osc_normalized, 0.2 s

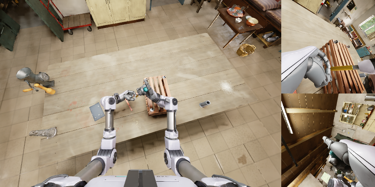R 414 22 377, -37 83 43, 92 27 28, 0, tips 69 94 80, 21 32 68, 5 29 61, -10 27 59, -27 39 71. L 453 34 173, -20 -93 -29, -90 6 43, 0, tips 16 -39 108, 21 -51 110, 5 -44 68, -12 -41 60, -27 -38 54. Base. Head 0 69. Camera 216 0 869, 36 0 -93, 0 -100 0

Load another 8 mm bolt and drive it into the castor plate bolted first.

[0.000, 0.000, 0.000, 0.000, 0.000, 0.000, 0.99, 0.000, 0.000, 0.000, 0.000, 0.000, 0.000, 0.000, 0.000, 0.000, 0.000, 0.000, 0.000, 0.000, 0.000, 0.000, 0.000, 0.004, -0.017, 0.000, 0.000, 0.000, 1.00, 0.000, 0.000, 0.000, 0.000, 0.000, 0.000, 0.000, 0.000, 0.000, 0.000, 0.000, 0.000, 0.000, 0.000, 0.000, 0.000, 0.000, 0.000, 0.000, 0.000]
